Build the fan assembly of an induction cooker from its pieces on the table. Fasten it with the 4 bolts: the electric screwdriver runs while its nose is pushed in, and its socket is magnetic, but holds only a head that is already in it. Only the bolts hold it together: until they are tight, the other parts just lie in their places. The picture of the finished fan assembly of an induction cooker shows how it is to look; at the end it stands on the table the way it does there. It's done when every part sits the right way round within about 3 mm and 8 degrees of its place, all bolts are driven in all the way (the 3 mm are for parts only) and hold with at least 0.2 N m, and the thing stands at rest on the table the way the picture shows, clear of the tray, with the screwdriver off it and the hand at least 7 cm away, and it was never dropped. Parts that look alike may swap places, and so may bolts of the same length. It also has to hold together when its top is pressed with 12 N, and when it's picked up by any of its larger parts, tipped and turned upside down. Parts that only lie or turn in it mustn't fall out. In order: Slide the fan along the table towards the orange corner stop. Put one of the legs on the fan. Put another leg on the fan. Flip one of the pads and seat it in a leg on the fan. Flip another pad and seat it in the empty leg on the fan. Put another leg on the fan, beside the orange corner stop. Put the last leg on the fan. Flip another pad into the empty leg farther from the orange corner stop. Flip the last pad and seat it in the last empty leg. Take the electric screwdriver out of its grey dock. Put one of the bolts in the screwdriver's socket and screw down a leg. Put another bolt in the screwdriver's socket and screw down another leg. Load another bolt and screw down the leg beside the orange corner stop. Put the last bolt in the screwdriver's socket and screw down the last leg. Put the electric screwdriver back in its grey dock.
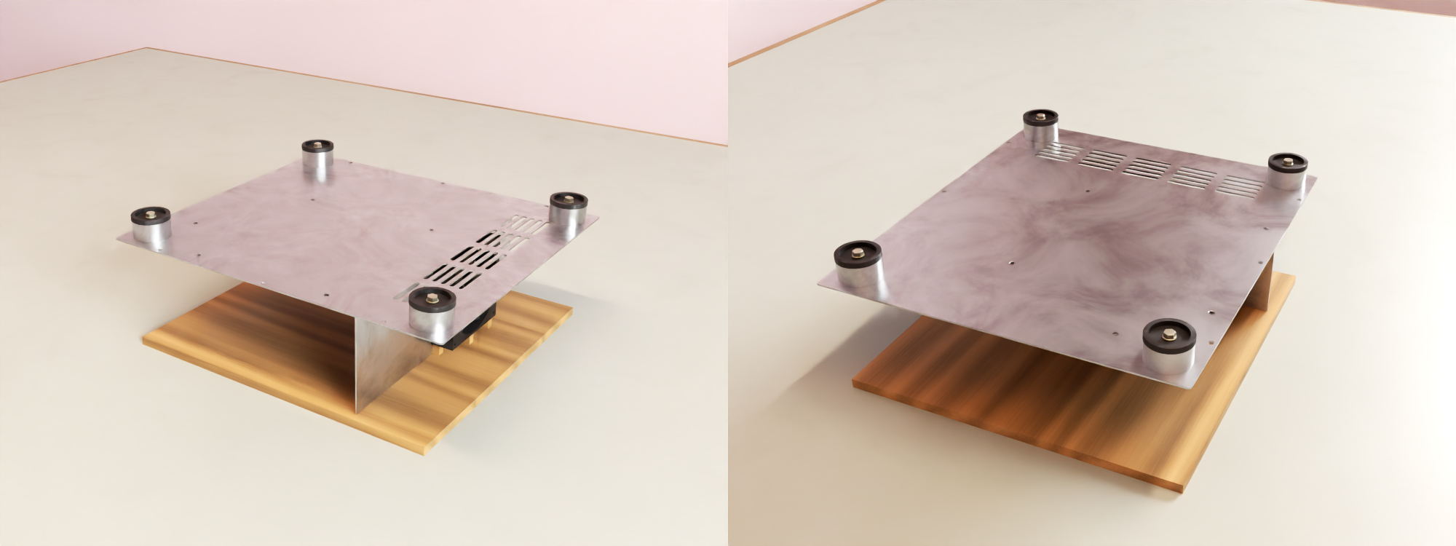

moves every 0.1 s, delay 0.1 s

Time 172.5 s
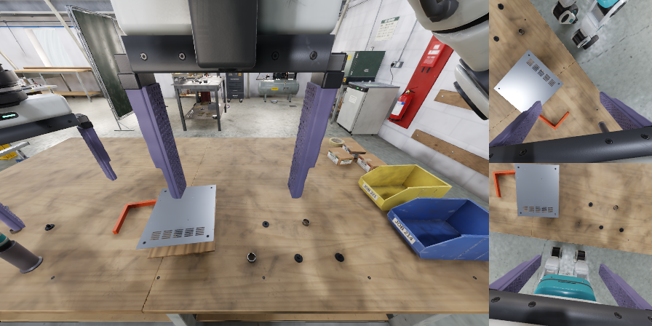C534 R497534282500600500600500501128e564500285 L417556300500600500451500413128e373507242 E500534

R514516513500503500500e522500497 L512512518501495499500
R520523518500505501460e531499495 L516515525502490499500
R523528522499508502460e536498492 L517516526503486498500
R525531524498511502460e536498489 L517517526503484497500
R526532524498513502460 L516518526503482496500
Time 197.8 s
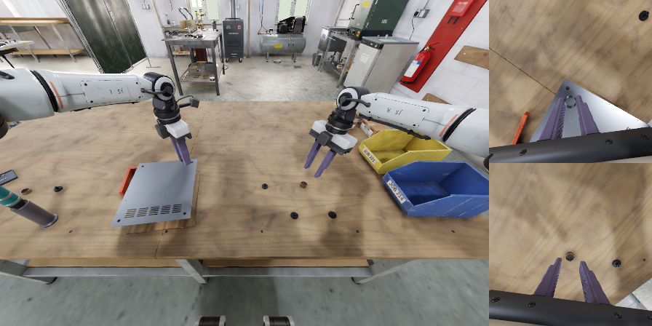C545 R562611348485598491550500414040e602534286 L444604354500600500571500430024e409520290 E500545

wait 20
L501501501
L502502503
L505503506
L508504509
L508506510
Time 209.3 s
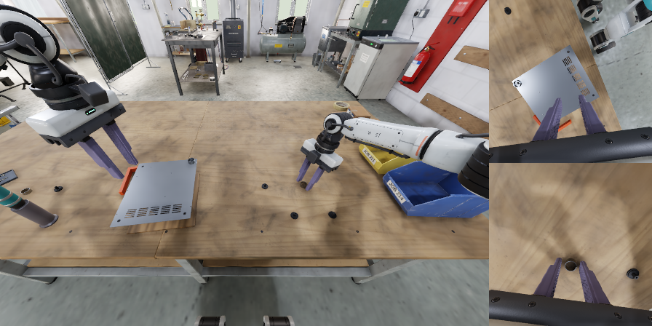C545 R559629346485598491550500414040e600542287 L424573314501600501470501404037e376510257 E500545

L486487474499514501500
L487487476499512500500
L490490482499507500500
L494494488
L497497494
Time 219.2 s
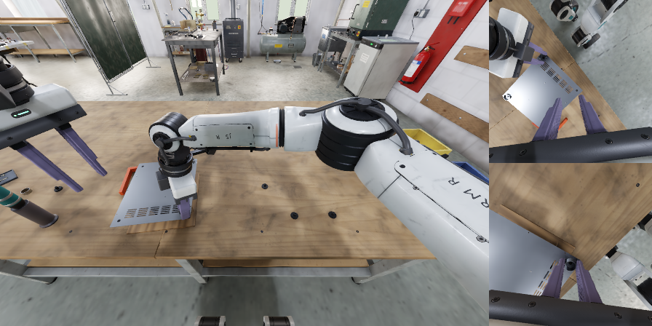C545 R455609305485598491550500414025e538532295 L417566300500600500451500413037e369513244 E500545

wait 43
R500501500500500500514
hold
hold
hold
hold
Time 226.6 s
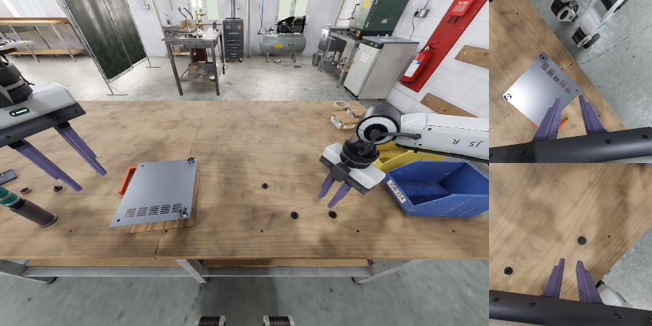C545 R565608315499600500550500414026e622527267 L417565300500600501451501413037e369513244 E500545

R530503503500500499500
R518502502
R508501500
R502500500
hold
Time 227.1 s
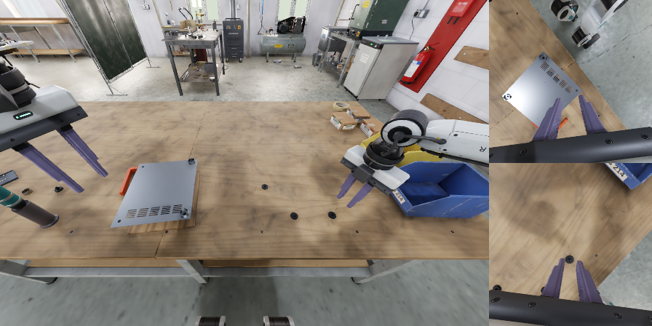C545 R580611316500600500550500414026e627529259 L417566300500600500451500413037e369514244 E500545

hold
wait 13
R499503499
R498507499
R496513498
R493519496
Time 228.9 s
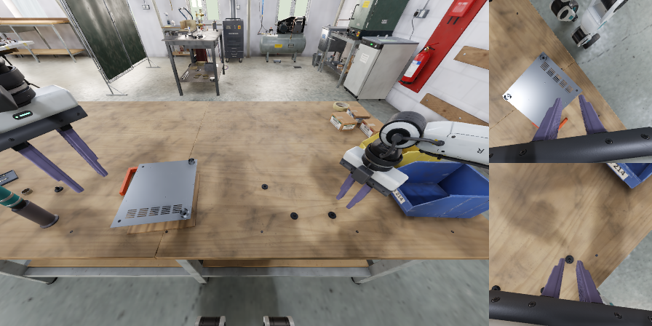C545 R579612316500600500550500414026e627530260 L417566300500600500451500413037e369514244 E500545

R493523496
R494523497
R496520498
R499517500
R500513500
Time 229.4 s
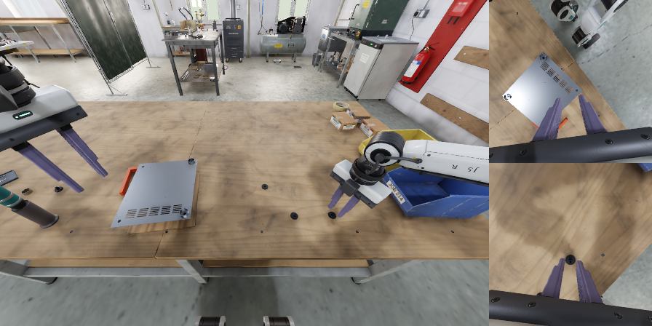C545 R576624314500600499550500414026e625533263 L417566300500600500451500413037e369514244 E500545

R500508501
R500505501
R500504500
hold
hold
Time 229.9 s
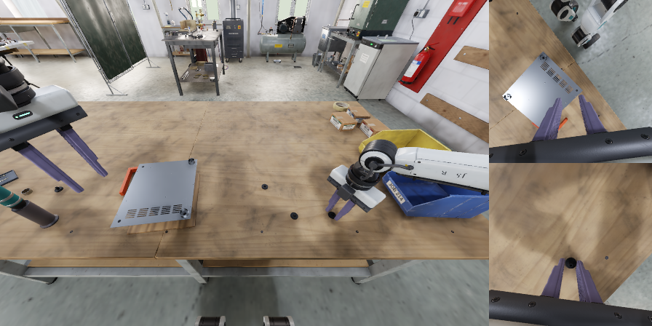C545 R576628314500600500550500414026e625535263 L417566300500600500451500413037e369514244 E500545

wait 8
R500500500500500500474
hold
hold
hold
hold
hold
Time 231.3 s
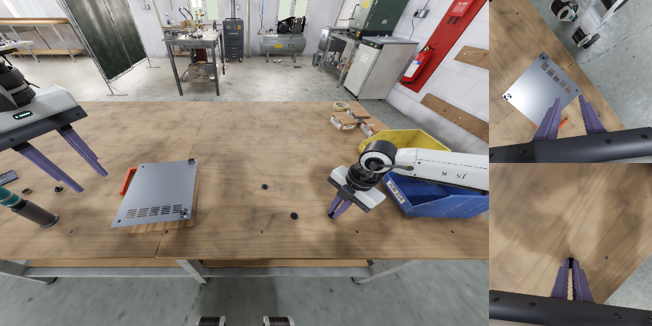C545 R576628314500600500550500414008e625535263 L417566300500600500451500413037e369514244 E500545

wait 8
L501500501
R500497500 L505500501500500499500
R500493501 L511500501500500498500
R500487501 L517499501500499494500
R500481500 L522499502499498490500
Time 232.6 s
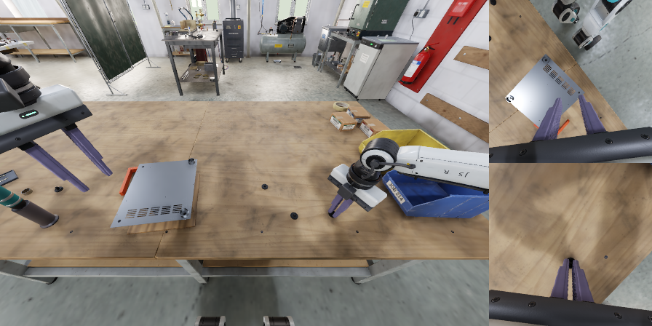C545 R576626314500600500550500414008e625535263 L421566301503600501451502413037e369513245 E500545

R495471498500500505500 L524499503499498486500
R489462498500500510500e509489484 L524499503500498484500
R486463497500500514500 L524498502500497484500
R482468497499500517500 L524497503499497484500
R480471498499500518500 L525496504499498484500
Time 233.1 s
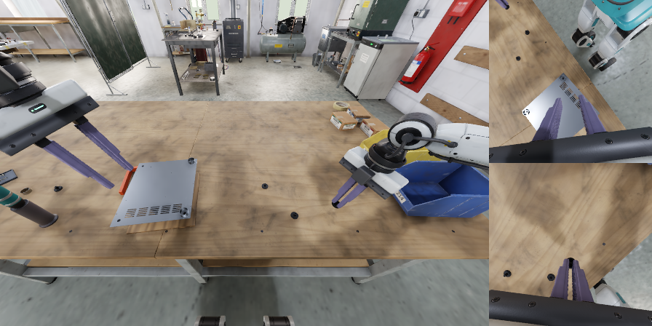C545 R571608313483599500550509414008e629530257 L434565302529596500457513411037e369516245 E500545

R479472498500500518500 L524497503500498484500
R477472497500500518500 L523497502499497484500e496506493
R476472496500500518500 L523496502499498483500
R476473497500500518500 L523495504499498483500
R476474497500500518500 L523496503498498484500
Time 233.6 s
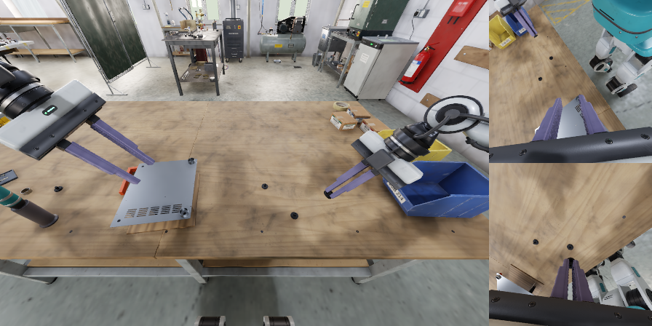C545 R558592312451587500544525414008e632531249 L447563304557582500467524409037e367520243 E500545

R476474498500500518500 L523496503498498484500
R476474498500500518500 L522496502498498484500
R474475498499500518500 L522496502498498484500
R472476498500499518500 L522495503498498484500
R472476498500500519500 L522495503498498484500
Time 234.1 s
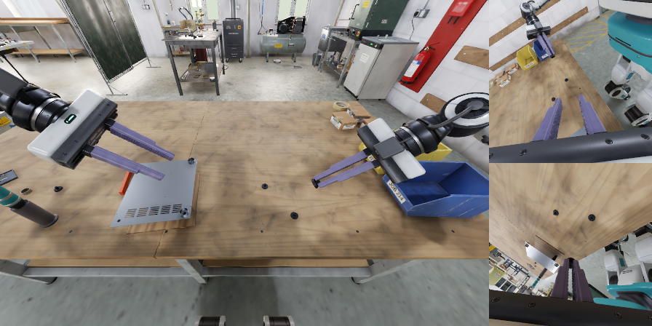C545 R544578310425566499533537413008e634532246 L460560306579561500478528407037e366524242 E500545

R473477497500500519500e500502499 L522495502498498484500
R473477497500500518500 L521495501498499484500
R471478496500500518500 L521495502498499484500
R471480497500500518500 L521495502498499484500
R471481498500500518500 L521495502498499484500
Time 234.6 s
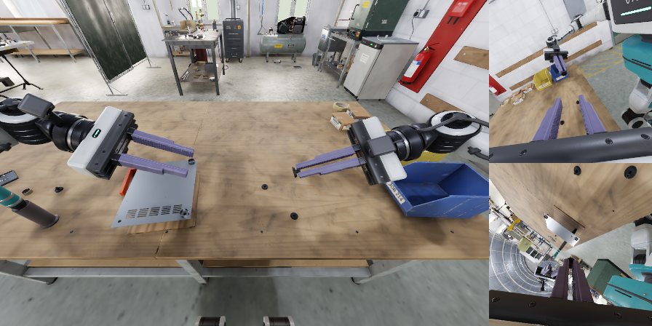C545 R528566308407536499519547413008e633535246 L472558307594534500490529405037e366529244 E500545

R471483498500500518500 L521495502497499484500
R471485499500500518500 L521495502497499484500
R468485499500500516500e492513516 L523495501498500485500
R466487499500501513500 L525497501498500487500
R470493499500501507500 L524498500499499492500e508507516
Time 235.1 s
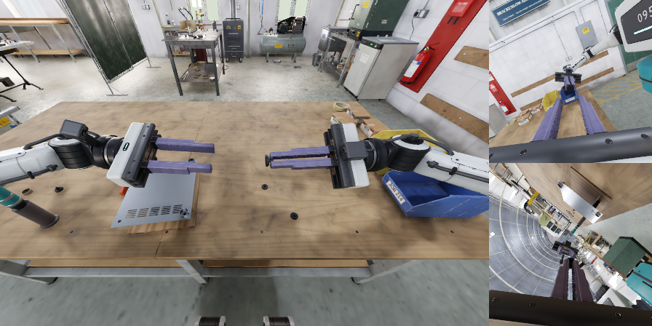C545 R511557308400504499503550413008e630542253 L484556308600505500499527404037e369535251 E500545

R477498499500500503500 L520498499500499497500
R485500500 L513499499500500499500
R492500501 L507500500
R497500500 L503500501
R499500500 L501500500
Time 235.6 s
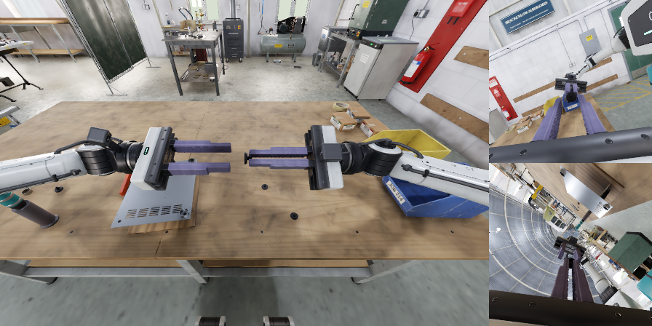C545 R502556307400500499501550413008e626546260 L492555308600500501501526403037e372538257 E500545

hold
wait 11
L501500500
L503500499
L506500499
L510501499
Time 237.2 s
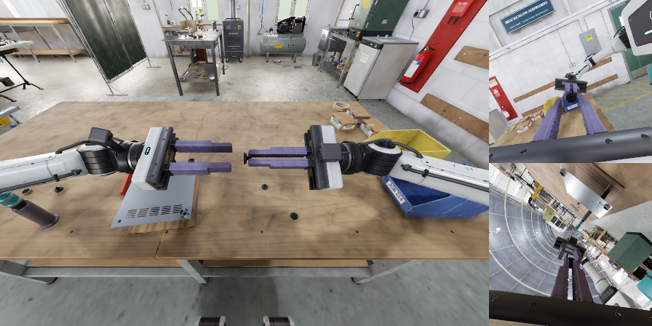C545 R501556308400500499501550413008e626546260 L493555308600500501501526403037e372538258 E500545

L512501499
L511500499
L508499500
L506500500
L505500500
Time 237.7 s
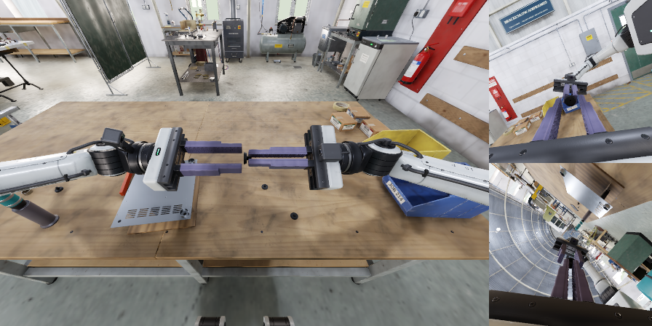C545 R501556308400500499501550413008e626546260 L498555307600500501501526403037e374539261 E500545

L503500500
L502500500
hold
hold
hold
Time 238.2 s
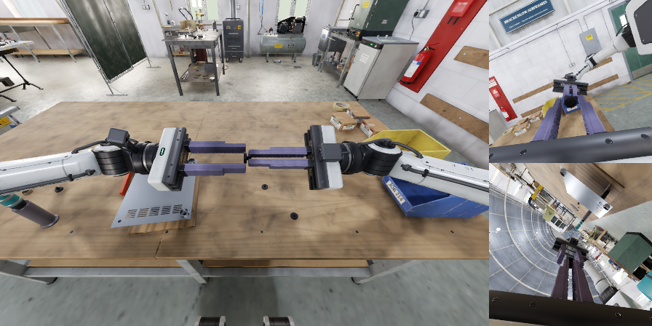C545 R501556308400500499501550413008e626546260 L500555308600500501501526403037e375539262 E500545

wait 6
L500500500500500500495
hold
L500500500500500500495
hold
hold
L500500500500500500495
hold
L500500500500500500495
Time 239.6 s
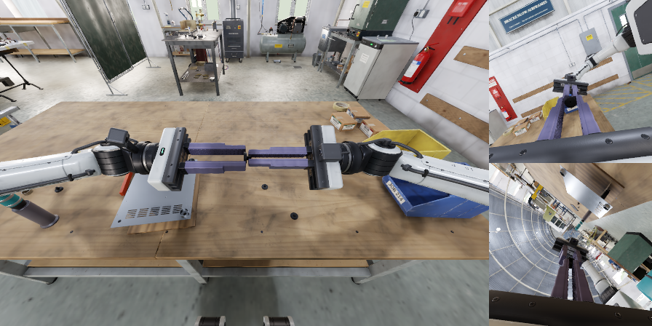C545 R501556308400500499501550413008e626546260 L500555308600500501501526403027e375539262 E500545

hold
L500500500500500500495
hold
L500500500500500500495
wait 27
R500500500500500500516
hold
hold
hold
hold
hold
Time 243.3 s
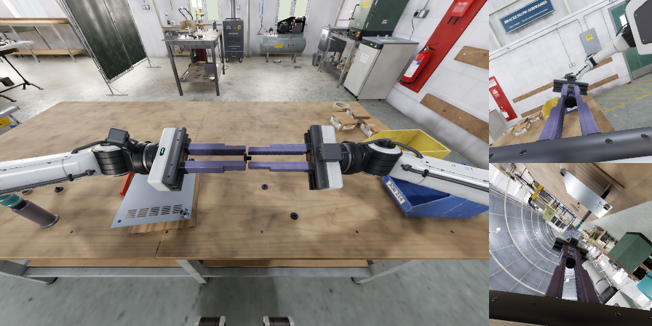C545 R501556308400500499501550413024e626546260 L500555308600500501501526403026e375539262 E500545

R501500500 L499500500
R504500500 L497500500
R507500500 L492500500
R512500500 L484502500500500502500
R518502501500500499505 L478504500500500505500
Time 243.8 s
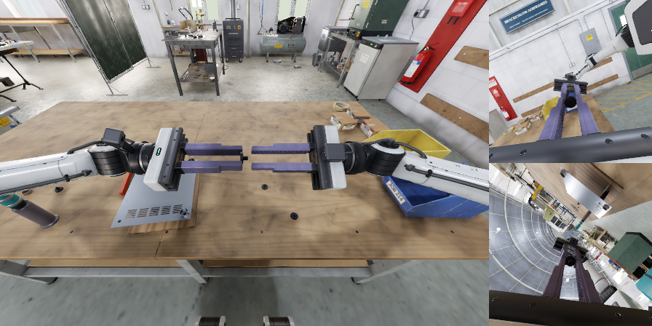C545 R504556307400500499501550413024e627546259 L497556307600500501501526403026e374539261 E500545

R523508506499500494500 L477507500500500510500
R524515510498500488500 L479511500500500515500e494477489
R517519511498500485500 L482513500500501517500
R509521511497500483497 L482515500500501517500
R505523513497500482500 L482517501499500517500
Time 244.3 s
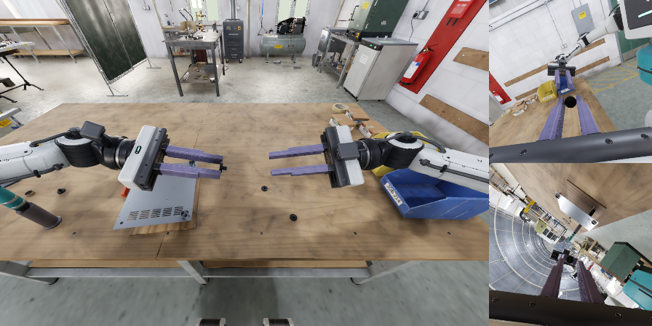C545 R514565312402518499509547412029e629542255 L486564307597524500494526403026e370533254 E500545

R505521514497501482500 L483516501500500517500
R504521513497501482500 L485516500500500517500
R504522513498502482500 L486517499500500517500e504482499
R503522514498502482500e488483517 L485517499500500517500
R503521514498502482500 L485517499500500517500e504488501
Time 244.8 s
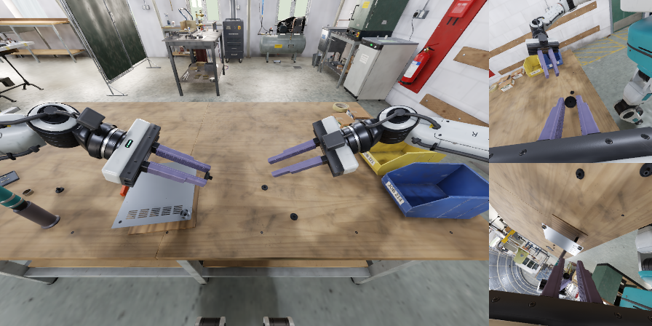C545 R517576319414550499522536409026e625533263 L477570307585553501487522403026e370522252 E500545

R502519514498502482500 L485518500500500517500
R502522513497502482500e480479520 L485519500500500517500e506491506
R503521514498502482500 L485518500500500518500
R503521514499502482500 L484518501500500517500e507492509
R504520514499502482500 L484517501500500517500
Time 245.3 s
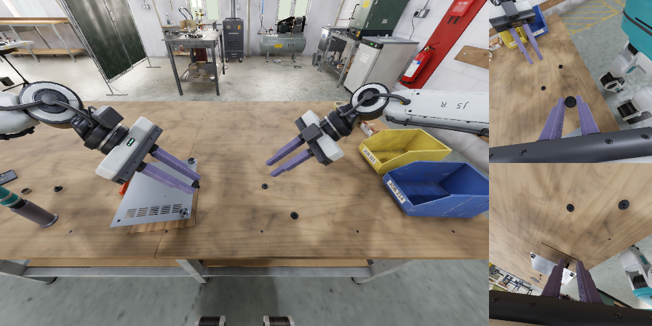C545 R518586327435576499529523407026e615521274 L468579307563578500481516403026e373514254 E500545

R504521514499503482500 L484518500500500517500e509493511
R503520513499503483500 L484517500500500517500
R503519513499503483500 L484517499500500517500
R504518514499503482500 L484516499500500517500e512490513
R505518514499503482500 L484516499500500517500e512495514
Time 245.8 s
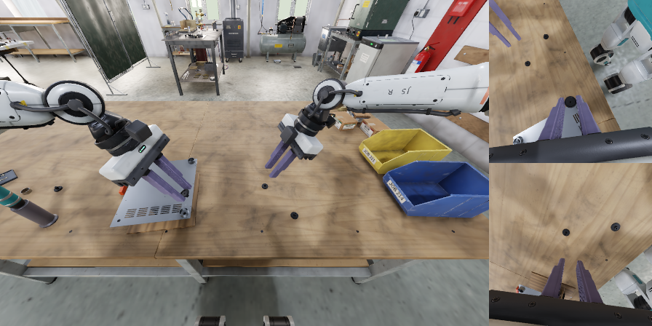C545 R520597335464593499530511405026e599513284 L459589307534594500477509403026e378509260 E500545

R505517514500503482500 L483515499500501516500
R506517513500503483500 L483515499500500516500e514495514
R506517513500502485500 L482514500500500515500
R505518513500502487500 L483513501500500512500e508501511
R503514511501501492500e482511508 L486511500500500507500
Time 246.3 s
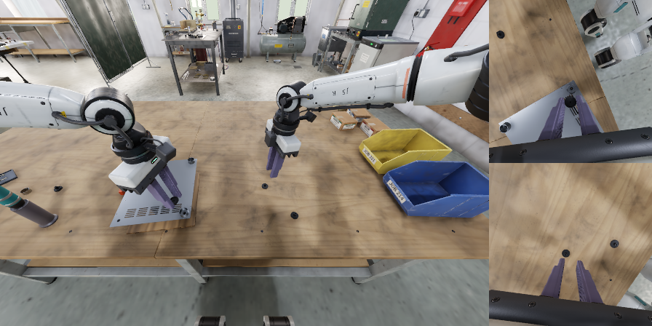C545 R523607342495600499527501404026e578511292 L450597307505600500475501403026e385506268 E500545

R501509507501500497500 L490508499500500503500e497508501
R501505503 L496504499
L499501500
hold
hold
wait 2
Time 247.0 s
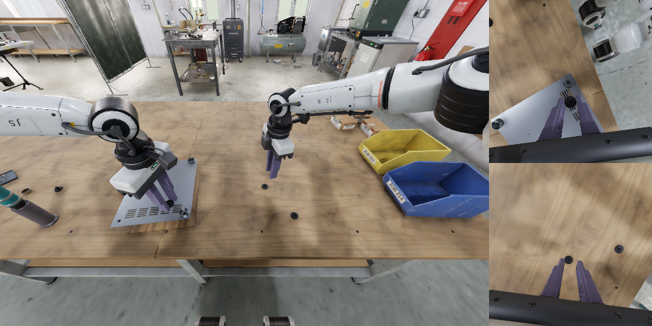C545 R524611345500600500527500404026e573515295 L446601307501600500475500403026e385510269 E500545

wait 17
L500500500500500501500
L502501500500500502500
L505501499501500503500
L509501497502500507500
L513500496503500511500
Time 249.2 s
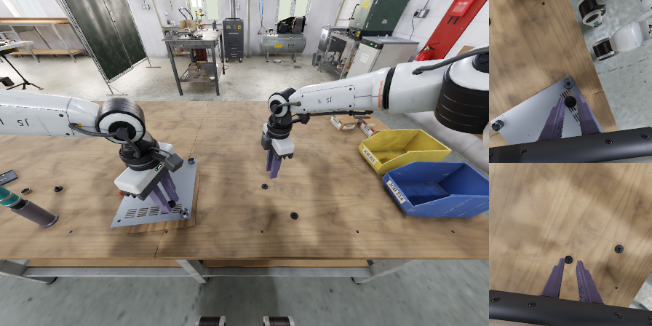C545 R524611345500600500527500404026e573515295 L448601306497600501475500403026e387509271 E500545

L515501496504500513500
L514502496504500513500
L510505497502500509500
L505507499501500504500
L501507500
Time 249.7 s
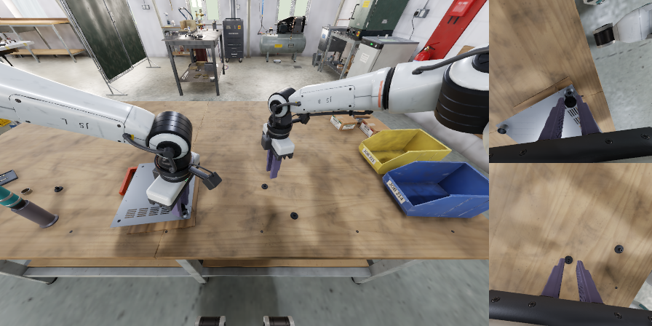C545 R524611345500600500527500404026e572515295 L454603305476597506475500403026e405503282 E500545

L500506500
L500504500500500500500
L500502500
hold
hold
hold
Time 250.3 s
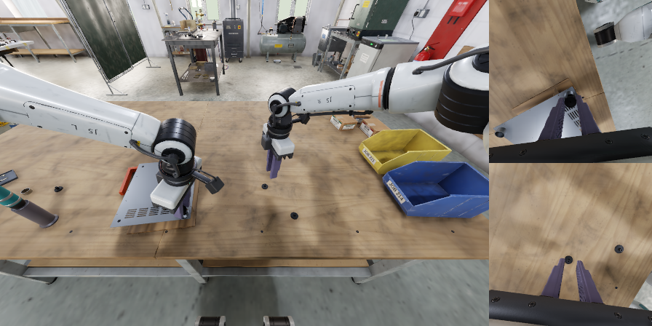C545 R524611345500600500527500404026e573515295 L455605305476597506475500403026e407504284 E500545

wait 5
L500501500
L500502500
L500503500
hold
L500501500
L500501500
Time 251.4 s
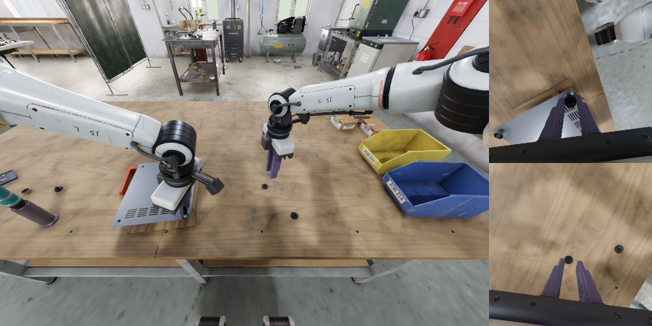C545 R524611345500600500527500404026e573515295 L455606305476597506475500403026e407505284 E500545

L501501500
hold
L502500499499500498500
L502501499499500495500
L501502500498500492500
